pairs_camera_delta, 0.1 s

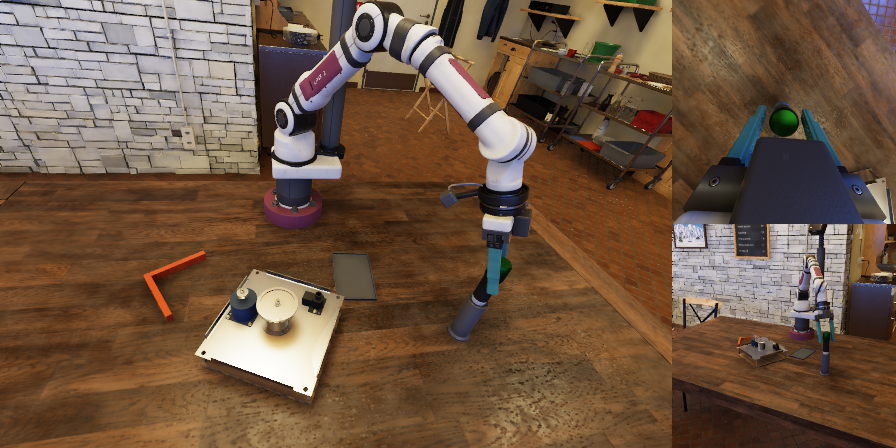R 287 94 554, 18 87 46, -55 47 -68, 52. Camera 1329, 11 -77 -62

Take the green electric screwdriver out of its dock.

position x=+0 y=+1 z=+0 rotation rx=-0.1 ry=+0.0 rz=-0.1
